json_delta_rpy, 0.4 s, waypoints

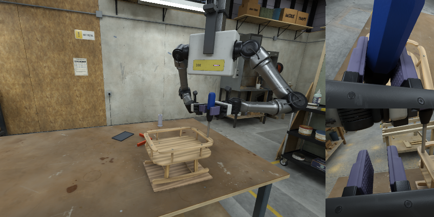R 239 60 289, 59 79 17, 80 -60 1, 22. L 443 132 335, 88 -47 -1, -47 -88 0, 32. Base. Camera 1154 319 519, -82 -51 -25, -54 84 3

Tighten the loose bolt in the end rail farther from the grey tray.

{"right": {"position": {"x": -0.4, "y": -0.3, "z": -0.1}}, "left": {"position": {"x": -0.3, "y": -0.7, "z": -2.9}, "rotation": {"roll": -0.1, "pitch": 0.1, "yaw": 0.0}, "grip": 0.21}, "base": {"forward": 0.0, "left": -0.1, "turn_left": 0.0}}
